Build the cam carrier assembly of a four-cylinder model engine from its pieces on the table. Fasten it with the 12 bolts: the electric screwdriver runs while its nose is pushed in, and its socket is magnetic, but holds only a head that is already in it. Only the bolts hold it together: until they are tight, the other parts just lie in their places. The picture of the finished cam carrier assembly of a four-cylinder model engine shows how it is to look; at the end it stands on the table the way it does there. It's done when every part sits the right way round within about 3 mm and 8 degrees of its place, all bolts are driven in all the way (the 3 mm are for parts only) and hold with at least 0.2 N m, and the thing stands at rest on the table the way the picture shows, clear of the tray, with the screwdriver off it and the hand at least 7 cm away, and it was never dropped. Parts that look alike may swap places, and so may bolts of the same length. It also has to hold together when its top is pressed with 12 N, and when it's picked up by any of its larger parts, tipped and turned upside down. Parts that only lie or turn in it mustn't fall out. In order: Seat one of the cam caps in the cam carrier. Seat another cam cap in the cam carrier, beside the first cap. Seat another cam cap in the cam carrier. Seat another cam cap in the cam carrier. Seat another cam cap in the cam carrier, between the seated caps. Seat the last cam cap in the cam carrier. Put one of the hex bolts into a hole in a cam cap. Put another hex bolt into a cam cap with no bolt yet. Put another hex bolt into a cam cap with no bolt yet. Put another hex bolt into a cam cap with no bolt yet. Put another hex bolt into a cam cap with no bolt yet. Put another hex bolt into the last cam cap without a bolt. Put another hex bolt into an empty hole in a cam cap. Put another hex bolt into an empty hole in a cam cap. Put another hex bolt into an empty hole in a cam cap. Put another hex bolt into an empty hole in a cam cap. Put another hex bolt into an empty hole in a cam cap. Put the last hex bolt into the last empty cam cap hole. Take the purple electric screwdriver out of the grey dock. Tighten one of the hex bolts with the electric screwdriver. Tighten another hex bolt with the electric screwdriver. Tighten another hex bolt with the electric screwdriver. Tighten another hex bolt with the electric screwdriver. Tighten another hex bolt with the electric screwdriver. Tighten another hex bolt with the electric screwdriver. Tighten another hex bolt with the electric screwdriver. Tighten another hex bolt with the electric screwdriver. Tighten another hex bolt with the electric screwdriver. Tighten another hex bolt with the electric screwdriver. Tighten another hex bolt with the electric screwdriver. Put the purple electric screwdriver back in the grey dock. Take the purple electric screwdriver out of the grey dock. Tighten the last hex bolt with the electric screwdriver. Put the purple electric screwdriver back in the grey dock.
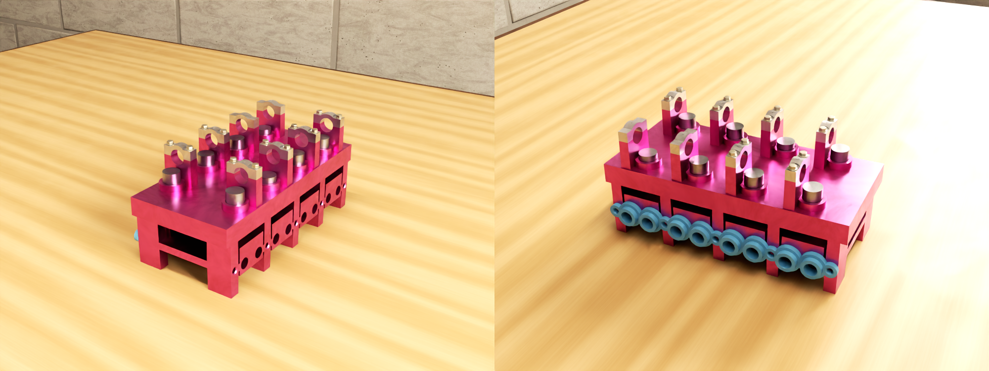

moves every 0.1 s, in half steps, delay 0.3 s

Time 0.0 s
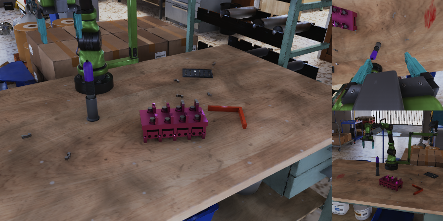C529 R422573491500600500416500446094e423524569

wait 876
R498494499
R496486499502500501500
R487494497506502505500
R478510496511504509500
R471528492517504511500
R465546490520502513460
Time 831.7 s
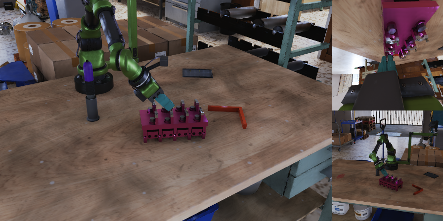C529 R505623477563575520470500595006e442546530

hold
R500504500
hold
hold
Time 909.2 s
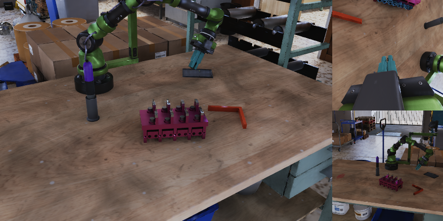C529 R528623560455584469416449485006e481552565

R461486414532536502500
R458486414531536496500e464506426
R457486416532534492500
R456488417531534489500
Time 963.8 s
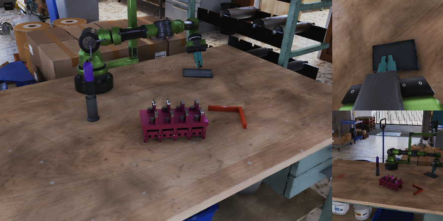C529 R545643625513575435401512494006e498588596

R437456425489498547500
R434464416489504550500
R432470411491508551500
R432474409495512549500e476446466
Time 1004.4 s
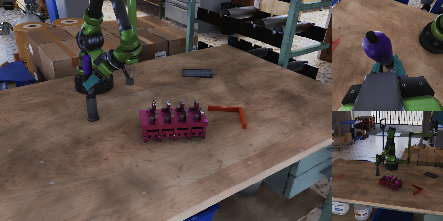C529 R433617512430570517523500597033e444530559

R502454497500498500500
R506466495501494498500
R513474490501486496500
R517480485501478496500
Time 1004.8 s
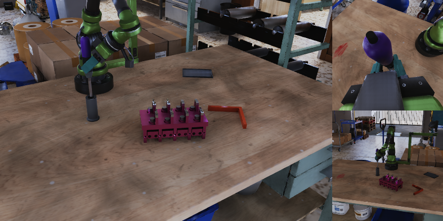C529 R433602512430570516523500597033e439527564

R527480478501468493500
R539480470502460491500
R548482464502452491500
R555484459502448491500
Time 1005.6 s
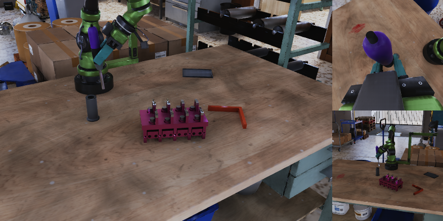C529 R447593502438577485474497596033e437526568

R574494461497446498500
R571496464496446499500
R573498465494448501500
R574500467492448501500
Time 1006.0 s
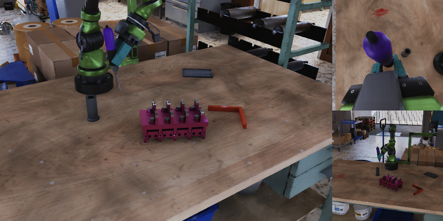C529 R462592493451579463438499579033e438526569

R575504469490448503500
R571508474492450504500
R560510481492456504500
R545510487492466504500
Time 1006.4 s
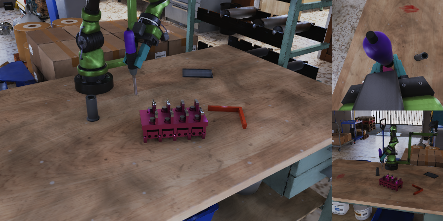C529 R478592485470576443413502549033e440526568

R532510492493476502500
R522510494496482502500
R512510497496488502500
R507510498497494500500
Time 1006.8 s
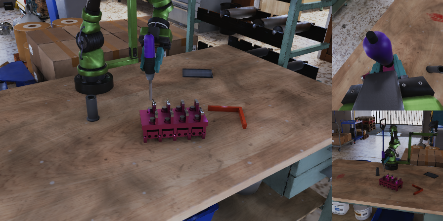C529 R490594482486572432402500521033e442527567

R506508499
R504506498
R503504500
R500504500
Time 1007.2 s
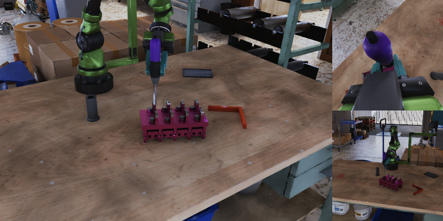C529 R493596481491570429401500513033e442527567

hold
hold
hold
hold
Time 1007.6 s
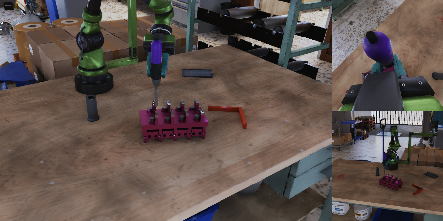C529 R493598481491570430401500513033e443527567

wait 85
R501502498
R502504497
R502506497
R501504498
R500504500
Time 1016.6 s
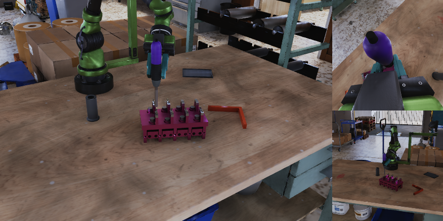C529 R493598480491570430401500513033e443528566

hold
R500502500
hold
hold
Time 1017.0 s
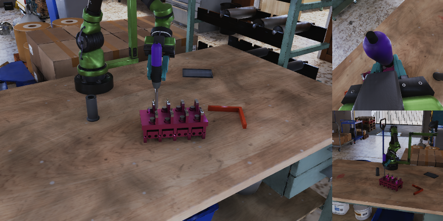C529 R494600480491570430401500513033e444528566

R500500500
hold
R502502501
hold
R500500500
hold
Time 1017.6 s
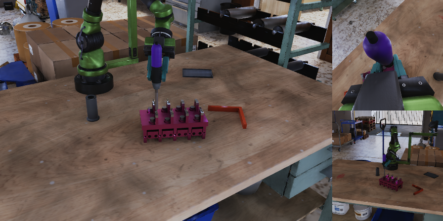C529 R494600480491570430401500513033e444528566

hold
hold
hold
hold
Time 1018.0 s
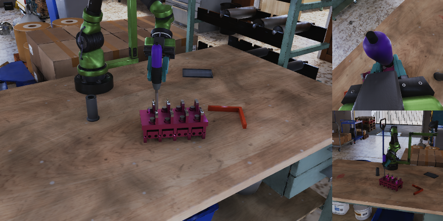C529 R494600480491570430401500513033e444528566

hold
hold
hold
R499500502
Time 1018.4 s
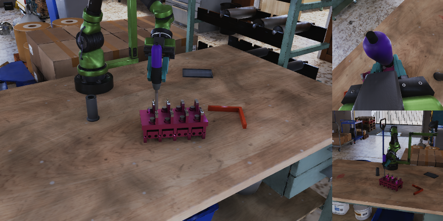C529 R494600480491570430401500513033e444528566

hold
hold
R499500502
hold
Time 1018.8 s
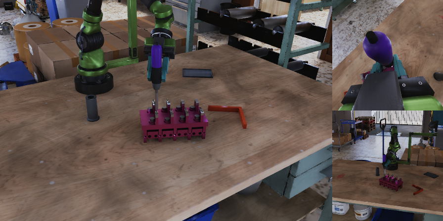C529 R493600480491570429401500513033e444528566

R499500502
hold
hold
hold
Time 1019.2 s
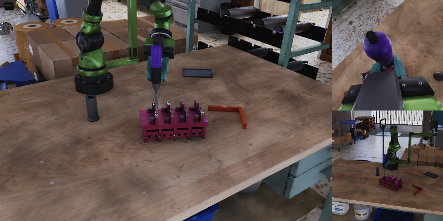C529 R493600480491570429401500513033e444528566

R500502500
hold
hold
hold
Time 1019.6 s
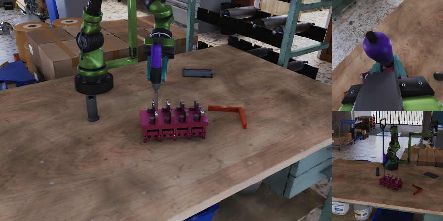C529 R493600480491570429401500513033e444528566

hold
hold
hold
hold
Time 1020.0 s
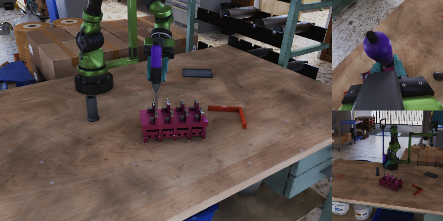C529 R493600480491570429401500513033e444528566

hold
hold
hold
hold
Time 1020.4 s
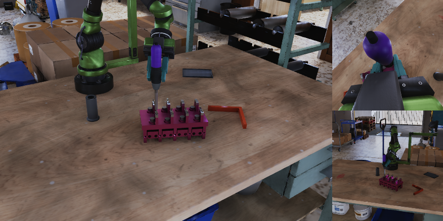C529 R493600480491570429401500513033e444528566

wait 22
R498504499
R498506499
R498508499
R500508500
R500508500
hold
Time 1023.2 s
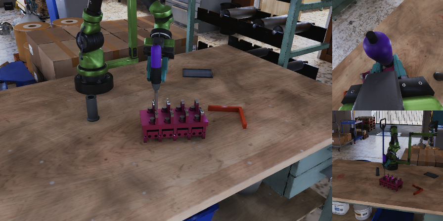C529 R493601480491570429401501513033e444528566

R498508499
hold
hold
hold
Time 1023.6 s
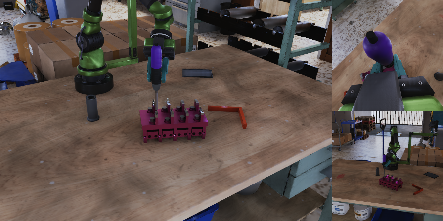C529 R494601480491570429401501513033e444528566

hold
hold
hold
hold
